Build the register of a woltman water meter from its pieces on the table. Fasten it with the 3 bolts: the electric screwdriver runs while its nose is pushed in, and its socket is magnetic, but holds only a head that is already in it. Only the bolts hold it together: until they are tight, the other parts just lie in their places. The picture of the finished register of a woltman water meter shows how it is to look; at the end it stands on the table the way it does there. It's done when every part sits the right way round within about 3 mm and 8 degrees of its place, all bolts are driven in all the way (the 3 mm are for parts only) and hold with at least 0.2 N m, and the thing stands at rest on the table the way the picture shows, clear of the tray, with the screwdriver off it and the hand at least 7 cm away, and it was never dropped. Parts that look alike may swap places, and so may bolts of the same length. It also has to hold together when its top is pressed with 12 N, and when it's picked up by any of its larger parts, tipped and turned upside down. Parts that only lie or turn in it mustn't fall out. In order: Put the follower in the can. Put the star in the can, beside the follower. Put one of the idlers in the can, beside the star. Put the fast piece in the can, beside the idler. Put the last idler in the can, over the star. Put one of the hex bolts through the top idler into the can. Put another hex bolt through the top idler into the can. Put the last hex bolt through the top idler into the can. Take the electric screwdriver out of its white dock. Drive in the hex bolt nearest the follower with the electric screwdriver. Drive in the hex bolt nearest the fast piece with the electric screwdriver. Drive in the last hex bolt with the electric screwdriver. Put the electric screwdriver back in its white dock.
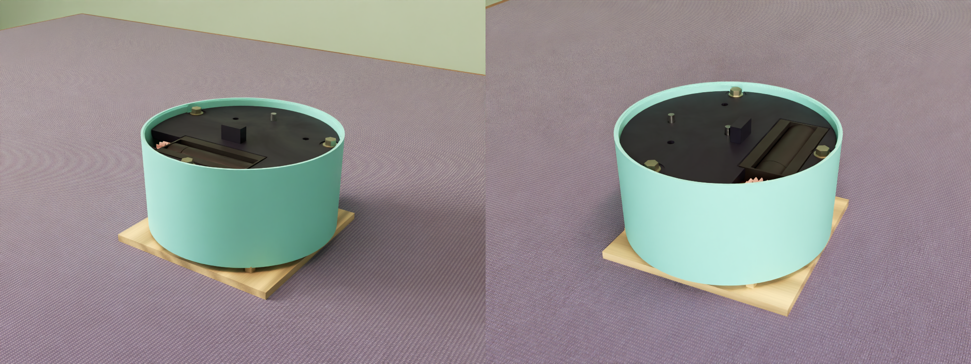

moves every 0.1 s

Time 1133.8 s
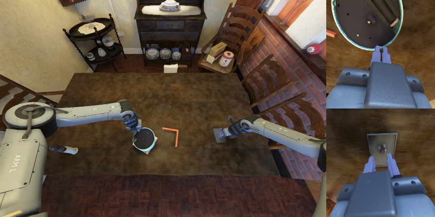C562 R613710306498600507403500476034e628585253 L452692308500600500400500491007e400579280 E500562

L500506499
L500503500
hold
L500500500
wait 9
L501501500
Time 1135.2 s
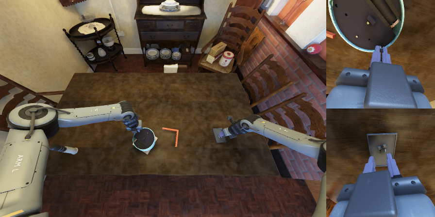C562 R613710306498600507403500476034e628585253 L452695308500600500400500491007e401580280 E500562

L501502500
L501502500
L500502500
L500503500
L500504499
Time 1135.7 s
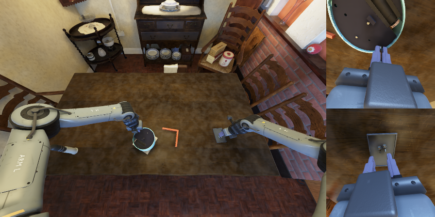C562 R613710306498600507403500476034e628585253 L453696308500600500400500491007e401581280 E500562

L500504499
L500504499
L500504499
hold
hold
